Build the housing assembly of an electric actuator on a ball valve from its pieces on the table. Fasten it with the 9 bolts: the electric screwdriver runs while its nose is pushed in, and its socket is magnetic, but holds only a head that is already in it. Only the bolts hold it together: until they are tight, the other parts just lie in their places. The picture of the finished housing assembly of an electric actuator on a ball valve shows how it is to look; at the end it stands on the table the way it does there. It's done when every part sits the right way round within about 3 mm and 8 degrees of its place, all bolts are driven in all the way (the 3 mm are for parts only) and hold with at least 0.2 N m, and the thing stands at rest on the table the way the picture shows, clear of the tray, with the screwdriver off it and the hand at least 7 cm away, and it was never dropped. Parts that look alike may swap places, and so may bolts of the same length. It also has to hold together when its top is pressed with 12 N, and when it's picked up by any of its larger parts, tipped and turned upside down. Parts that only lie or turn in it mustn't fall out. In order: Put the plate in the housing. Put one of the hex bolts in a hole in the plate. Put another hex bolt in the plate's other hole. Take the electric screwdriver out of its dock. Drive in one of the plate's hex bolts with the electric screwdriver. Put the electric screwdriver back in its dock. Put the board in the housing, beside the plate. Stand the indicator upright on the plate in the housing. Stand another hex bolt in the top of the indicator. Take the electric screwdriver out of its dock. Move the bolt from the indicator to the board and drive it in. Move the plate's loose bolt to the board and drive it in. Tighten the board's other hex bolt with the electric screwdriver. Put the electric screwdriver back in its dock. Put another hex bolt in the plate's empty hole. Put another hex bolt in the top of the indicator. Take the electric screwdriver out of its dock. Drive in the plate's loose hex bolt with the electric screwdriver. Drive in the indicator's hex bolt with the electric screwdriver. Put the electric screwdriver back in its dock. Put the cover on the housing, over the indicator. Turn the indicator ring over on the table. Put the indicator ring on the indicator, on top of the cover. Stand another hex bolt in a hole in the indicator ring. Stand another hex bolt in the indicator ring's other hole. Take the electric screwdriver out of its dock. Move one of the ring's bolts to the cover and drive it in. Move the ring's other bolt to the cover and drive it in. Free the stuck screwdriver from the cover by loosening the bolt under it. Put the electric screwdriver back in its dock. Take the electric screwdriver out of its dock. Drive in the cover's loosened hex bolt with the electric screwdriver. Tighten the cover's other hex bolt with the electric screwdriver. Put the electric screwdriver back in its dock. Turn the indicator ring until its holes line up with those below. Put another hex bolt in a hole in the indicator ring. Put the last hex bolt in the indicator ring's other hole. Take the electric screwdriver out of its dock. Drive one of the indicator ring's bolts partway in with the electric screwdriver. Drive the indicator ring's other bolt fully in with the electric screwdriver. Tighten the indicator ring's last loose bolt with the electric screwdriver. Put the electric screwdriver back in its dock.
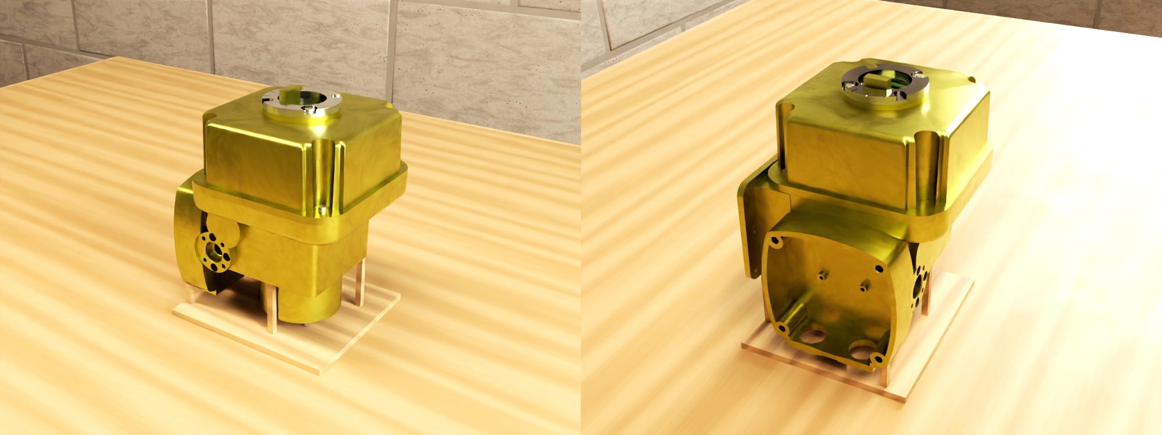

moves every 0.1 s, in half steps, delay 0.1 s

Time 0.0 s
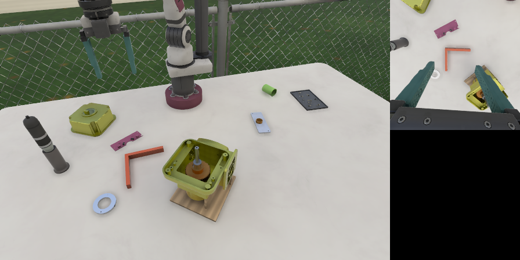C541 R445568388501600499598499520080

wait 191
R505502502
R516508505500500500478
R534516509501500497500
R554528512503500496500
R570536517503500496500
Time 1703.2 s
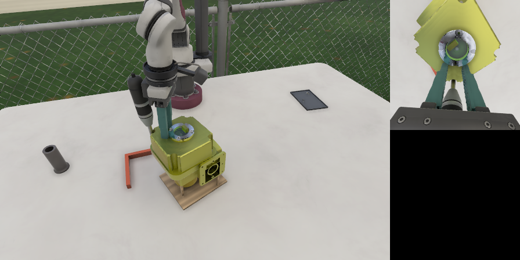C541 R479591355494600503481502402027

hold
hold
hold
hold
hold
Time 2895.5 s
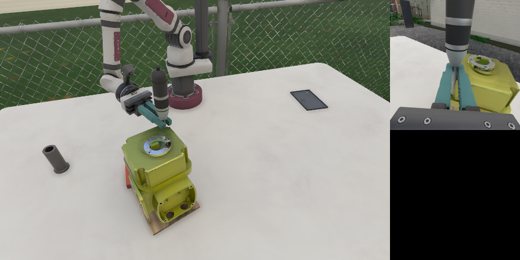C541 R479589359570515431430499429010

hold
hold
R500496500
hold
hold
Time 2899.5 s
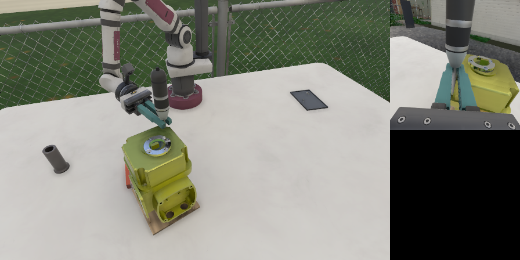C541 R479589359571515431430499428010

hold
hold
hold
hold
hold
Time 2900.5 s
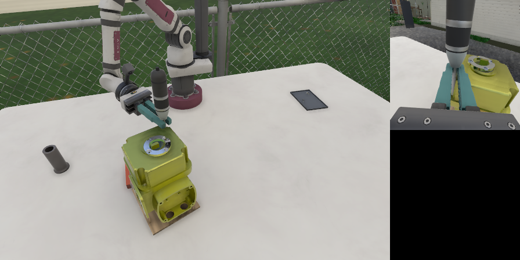C541 R479589359571515431430499428010

hold
hold
hold
hold
hold
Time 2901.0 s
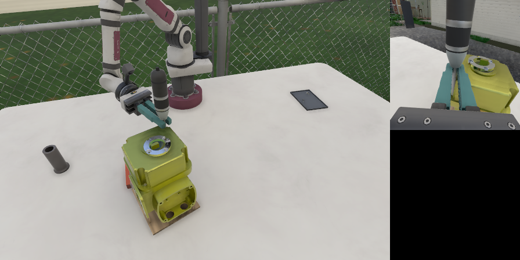C541 R479589359570515431430499429010

hold
hold
hold
hold
hold
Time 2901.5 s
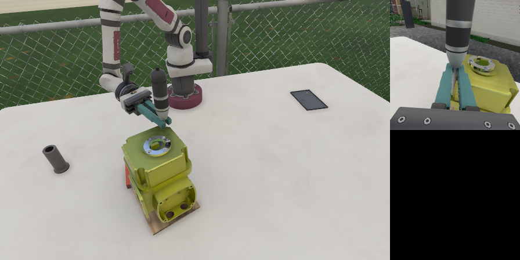C541 R479589359571515431430499428010

hold
hold
hold
hold
hold
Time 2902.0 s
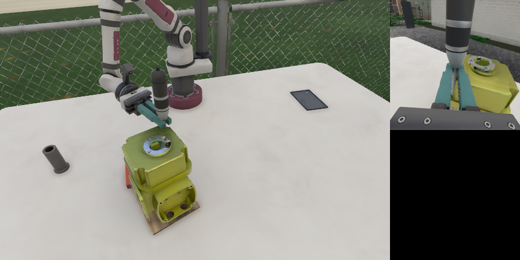C541 R479589359571515431430499428010

hold
hold
hold
hold
hold
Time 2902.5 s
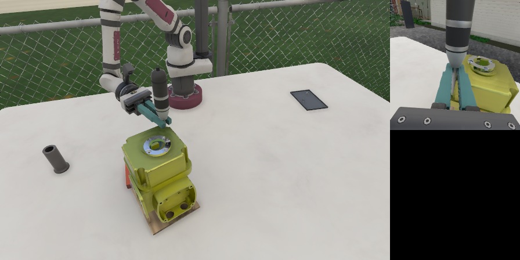C541 R479589359571515431430499429010

R500498500
hold
hold
hold
hold
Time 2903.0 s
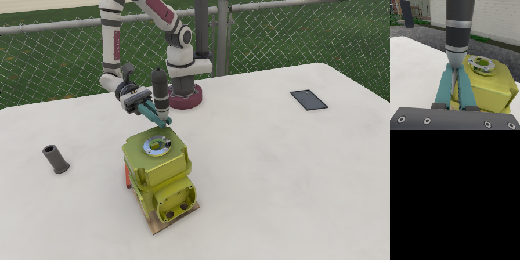C541 R479589359570516431430499429010

hold
hold
hold
hold
hold
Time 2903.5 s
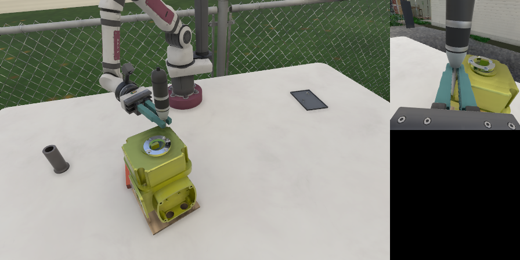C541 R479589359571516431430499428010

R500498500
hold
hold
hold
hold
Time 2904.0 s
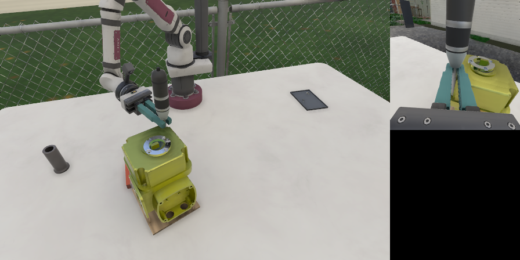C541 R479589359571516431430499428010

R500496500
R499496498
hold
hold
hold
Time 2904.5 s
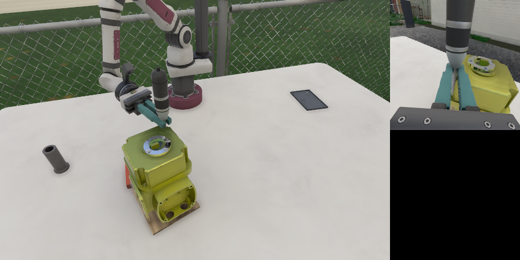C541 R479589359571516431430499428010

hold
hold
hold
hold
hold
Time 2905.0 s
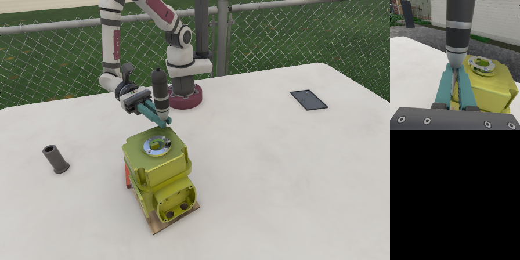C541 R479588359570516431430499429009

hold
hold
hold
hold
R497496499
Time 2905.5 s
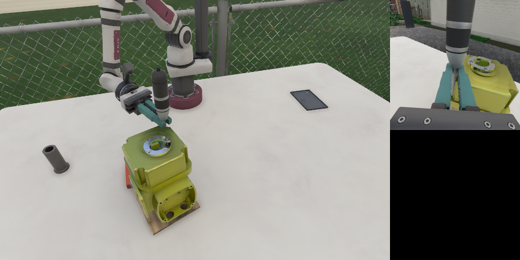C541 R479588359571516431430499428009

hold
hold
hold
hold
hold
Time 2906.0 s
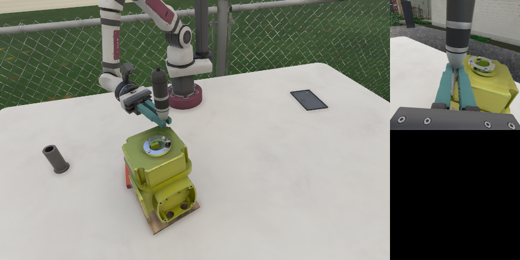C541 R479588359571516431430499428009

hold
hold
hold
hold
hold
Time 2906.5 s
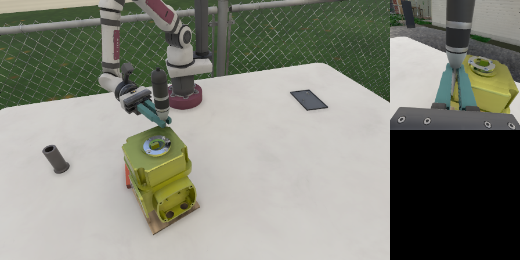C541 R479588359571516431430499428009

hold
hold
hold
R499494498
hold
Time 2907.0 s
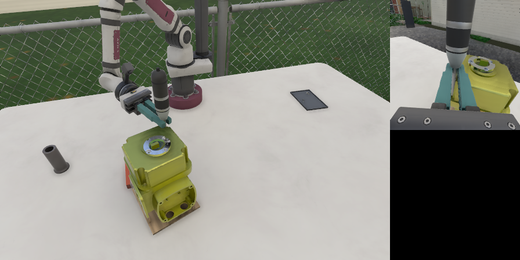C541 R479588359571516431431499428009

R498494501
hold
hold
hold
hold
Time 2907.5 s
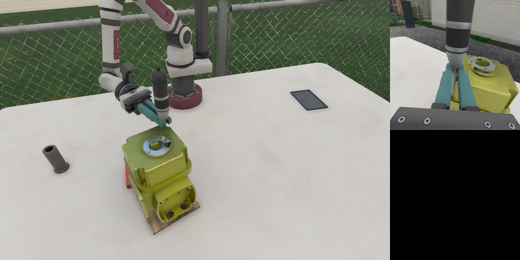C541 R479588359571516431431499428010

hold
hold
hold
hold
hold
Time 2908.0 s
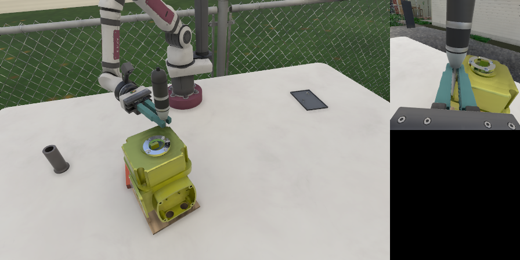C541 R479588359571516431430499428009

hold
hold
R499494498
hold
R500492500
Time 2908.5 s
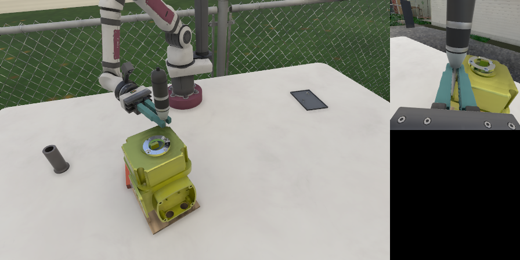C541 R479588359571516431430499428009

hold
hold
hold
hold
hold
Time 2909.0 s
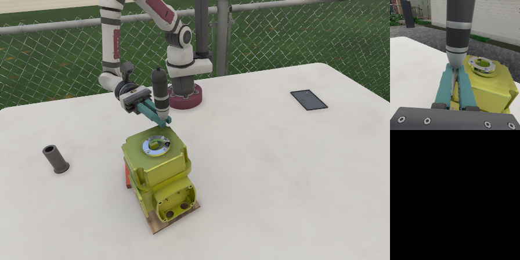C541 R479588359571516431430499428009

hold
hold
hold
hold
hold
